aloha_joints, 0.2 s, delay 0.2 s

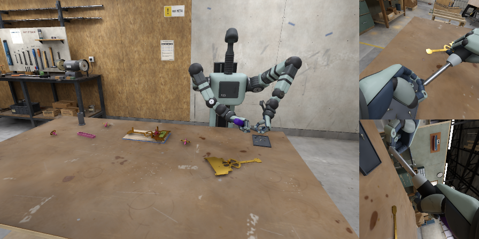R joints 121 10 25 100 -25 29 -79, 605 19 100, 63 19 -75, 34 80 49, 0, tips 30 54 86, 17 30 59, 5 30 59, -7 26 54. L joints 135 30 19 123 1 15 31, 499 106 70, 5 -78 -62, -85 -36 38, 0, tips 14 -32 90, 16 -43 91, 5 -38 52, -9 -36 47. Torso joints 604. Base. Camera 1568 -278 526, -94 -6 -34, -6 100 0
[2.354, 0.526, 0.327, 2.142, 0.019, 0.259, 0.540, 0.00, 0.014, -0.032, 0.090, 0.016, -0.043, 0.091, 0.005, -0.038, 0.052, -0.009, -0.036, 0.047, 2.109, 0.167, 0.432, 1.743, -0.445, 0.508, -1.384, 0.00, 0.030, 0.054, 0.086, 0.017, 0.030, 0.059, 0.005, 0.030, 0.059, -0.007, 0.026, 0.054, 0.604, 0.000, 0.000, 0.000]

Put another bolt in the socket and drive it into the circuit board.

[2.355, 0.524, 0.328, 2.142, 0.020, 0.260, 0.543, 0.00, 0.017, -0.044, 0.084, 0.019, -0.031, 0.082, 0.005, -0.038, 0.052, -0.009, -0.036, 0.047, 2.154, 0.146, 0.454, 1.759, -0.313, 0.486, -1.278, 0.00, 0.029, 0.055, 0.085, 0.018, 0.038, 0.047, 0.005, 0.036, 0.045, -0.008, 0.037, 0.043, 0.604, 0.000, 0.000, 0.000]
